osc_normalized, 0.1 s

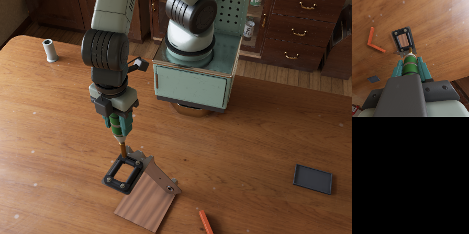R 440 -97 333, 1 0 -100, -27 -96 0, 38. Camera 923 170 1002, -62 -16 -77, -26 96 1

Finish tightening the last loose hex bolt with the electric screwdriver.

[0.001, 0.001, -0.005, 0.000, 0.000, 0.000, 0.41]
